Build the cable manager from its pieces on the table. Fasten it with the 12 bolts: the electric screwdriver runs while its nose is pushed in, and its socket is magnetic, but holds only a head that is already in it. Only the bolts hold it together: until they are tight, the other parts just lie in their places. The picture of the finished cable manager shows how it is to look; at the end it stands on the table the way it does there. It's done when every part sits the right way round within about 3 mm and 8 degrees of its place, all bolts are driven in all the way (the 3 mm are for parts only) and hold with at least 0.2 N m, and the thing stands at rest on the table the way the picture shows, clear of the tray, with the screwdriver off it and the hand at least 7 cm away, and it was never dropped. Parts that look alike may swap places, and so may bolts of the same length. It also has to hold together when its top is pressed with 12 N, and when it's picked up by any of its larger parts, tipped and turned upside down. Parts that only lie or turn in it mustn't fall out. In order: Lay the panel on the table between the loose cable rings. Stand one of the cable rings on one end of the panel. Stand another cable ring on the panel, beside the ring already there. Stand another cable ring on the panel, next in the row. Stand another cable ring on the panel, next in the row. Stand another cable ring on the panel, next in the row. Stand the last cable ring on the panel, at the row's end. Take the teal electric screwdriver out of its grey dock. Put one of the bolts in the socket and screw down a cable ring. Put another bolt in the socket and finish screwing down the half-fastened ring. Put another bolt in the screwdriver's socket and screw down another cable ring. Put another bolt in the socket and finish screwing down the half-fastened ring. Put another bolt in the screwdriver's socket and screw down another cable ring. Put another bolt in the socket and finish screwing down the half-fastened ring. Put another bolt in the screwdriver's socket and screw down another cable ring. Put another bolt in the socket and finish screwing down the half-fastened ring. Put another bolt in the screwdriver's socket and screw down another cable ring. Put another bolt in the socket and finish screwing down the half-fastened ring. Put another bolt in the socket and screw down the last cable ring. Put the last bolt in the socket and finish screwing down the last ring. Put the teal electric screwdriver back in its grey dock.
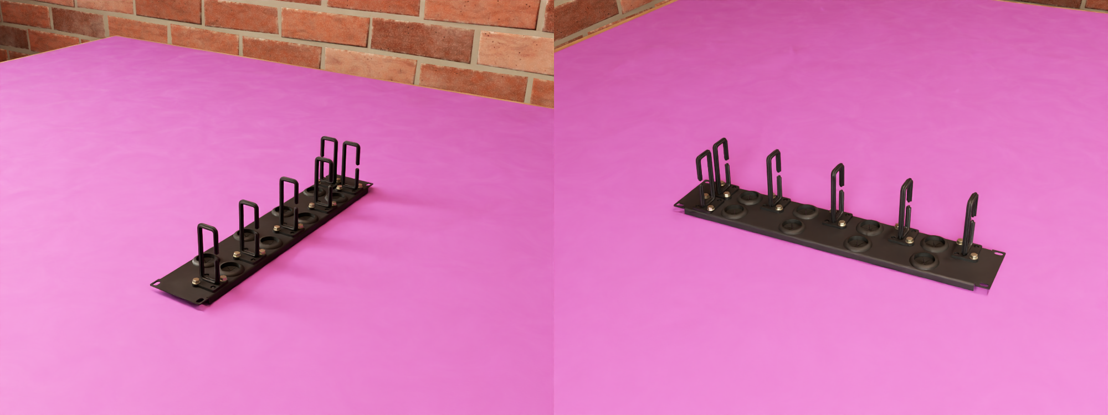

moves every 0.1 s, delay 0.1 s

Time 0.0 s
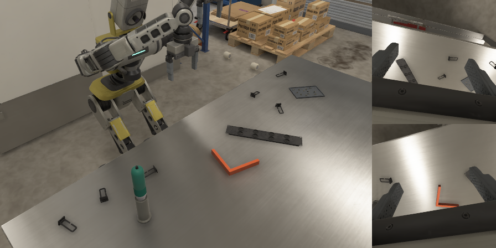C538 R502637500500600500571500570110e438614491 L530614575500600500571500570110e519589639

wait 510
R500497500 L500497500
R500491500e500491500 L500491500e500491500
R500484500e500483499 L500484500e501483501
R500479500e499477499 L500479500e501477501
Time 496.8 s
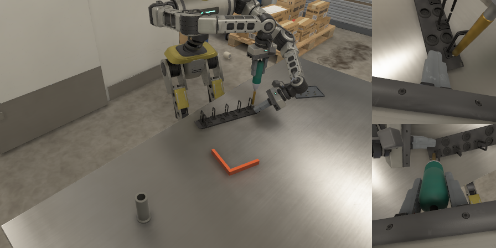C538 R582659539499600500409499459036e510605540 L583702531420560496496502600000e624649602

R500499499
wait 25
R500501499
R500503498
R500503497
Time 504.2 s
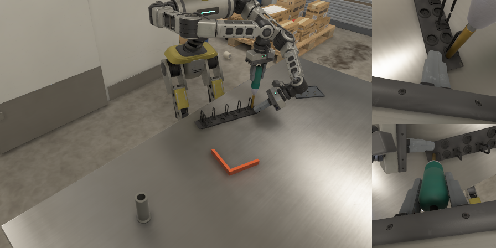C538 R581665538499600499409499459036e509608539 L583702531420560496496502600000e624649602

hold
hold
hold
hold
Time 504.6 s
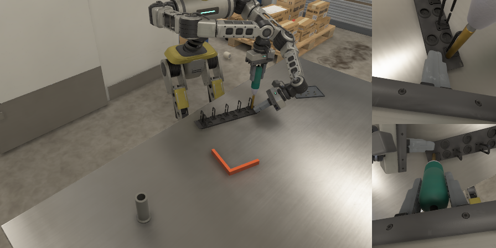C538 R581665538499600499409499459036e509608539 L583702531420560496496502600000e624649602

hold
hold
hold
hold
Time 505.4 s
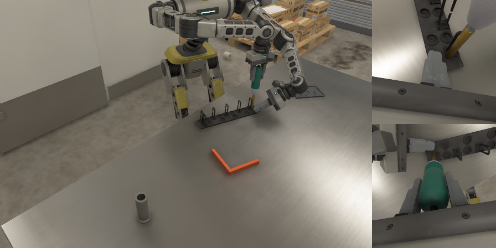C538 R581665538499600499409499459036e509608539 L583702531420560496496502600000e624649602

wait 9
R500506499
hold
hold
R500504499
R500502499
R500500499
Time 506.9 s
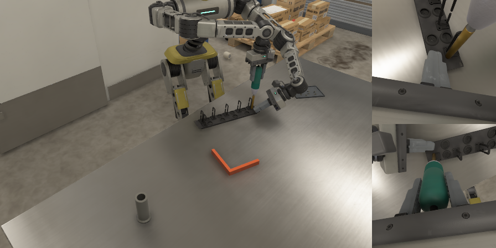C538 R581665538499600499409499459036e509608539 L583702531420560496496502600000e624649602

R500500499
R500501499
hold
hold
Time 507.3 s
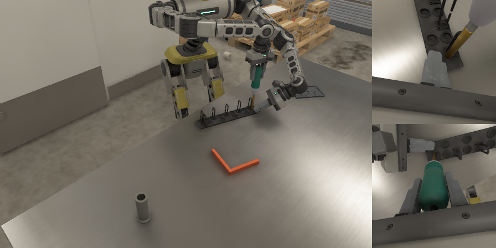C538 R581664538500600499409499459036e509607539 L583702531420560496496502600000e624649602

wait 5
R500501499
R500499499
R501497499
R501495499
R501489499
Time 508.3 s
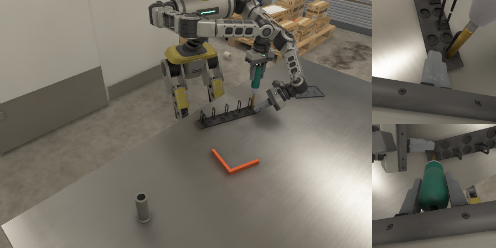C538 R581664538500600500409500459036e509607539 L583702531420560496496502600000e624649602

R503482499
R504474499 L500510503
R502466498 L500504503
R497460494 L502496503
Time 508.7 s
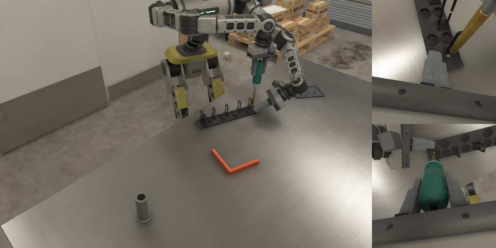C538 R581657538499600500409499459036e510604540 L583702531420560496496501600000e624649603

R489460486 L507485501
R482463480 L514477501503498498500
R477467477 L522479503508493497500
R475468476 L527487507515487495500
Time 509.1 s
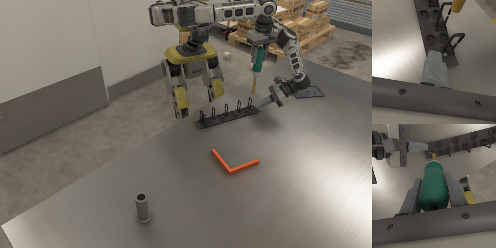C538 R577640532499600500409499459036e507596540 L586696532422562497495499600000e628646604

R474467476500500499500 L530495511522481493500
R476470479 L530501514526476491514e516483512
R482477485 L531503516527473490507
R490486491 L531503516526471490500
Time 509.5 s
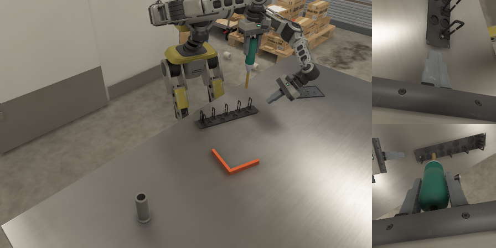C538 R566626522500600500409500459036e498590539 L599693536429571497467471590006e634639609

R496494496 L531502516525470490500
L530501516524469491504
L530501516523468491500
L530502516522468490500
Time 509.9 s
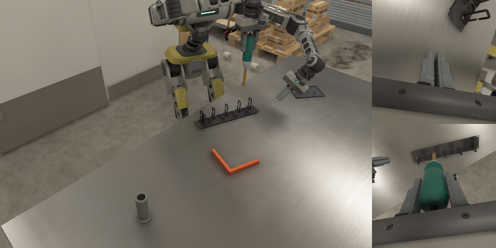C538 R563623520500600500409500459036e497589539 L612694544442581497429451550006e640633616

L530502516520467490500
L531502515518466490503
R500499501 L532501515517465490500
L531501515516464490500
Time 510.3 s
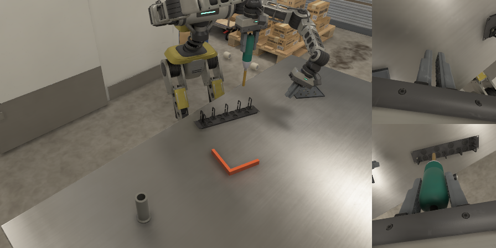C538 R563623520500600500409500459036e497589539 L626695550456590497410456494008e644628622

L531501515515464489500
L532501515513463489503e505488511
Re500497501 L532501515511463490500
L532501515509462490500
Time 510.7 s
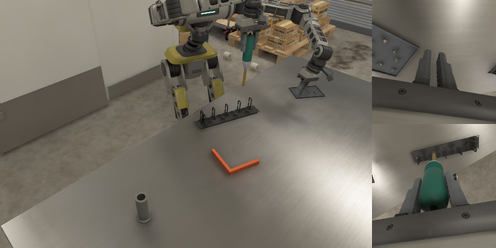C538 R563623520500600500409500459036e497589539 L640695557472596498424477439011e646623627

L531501516508462489500
L530502518507462489500
L531501517504463490500
L527501515503467491506
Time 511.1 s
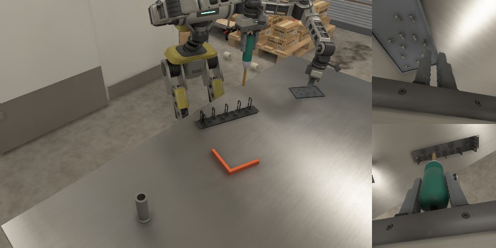C538 R563623520500600500409500459036e497588539 L653696564489599499469496405011e648620632

L519501510502476493500
L511500505501485495496
L505500503
hold
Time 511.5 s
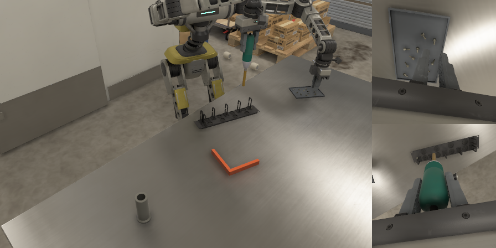C538 R563623520500600500409500459036e497588539 L662696569500600500506500400013e648619636

hold
hold
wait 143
L500501500500500500503
L500505500
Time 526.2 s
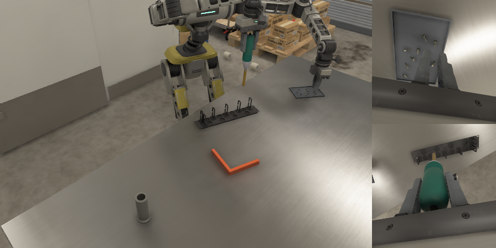C538 R563623520500600500409500459036e497588539 L662696569500600500507500400013e649619636

L499509500500500500494
L499512501500501500500
L500514501
L500512500
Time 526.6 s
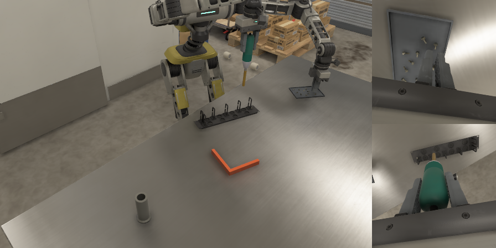C538 R563623520500600500409500459036e497588539 L662701569500600500506500400007e648620636

L500509500
L500506500
L500505500
L501503500
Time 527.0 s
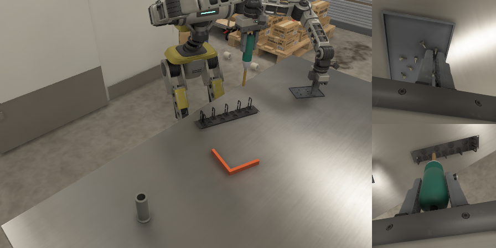C538 R563623520500600500409500459036e497588539 L662704569500600500506500400007e648622635

L501502500
L501502500
L501502500500500500503
L501502500500500500503
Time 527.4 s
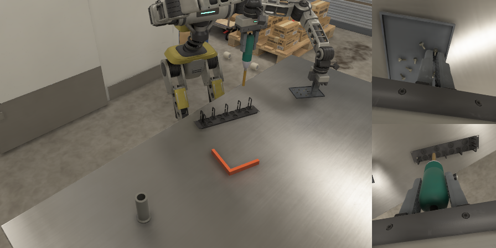C538 R563623520500600500409500459036e497588539 L663705569500600500506500400007e648623634

hold
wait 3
L500502501500500500503
L500502501500500500503
L500502501500500500495
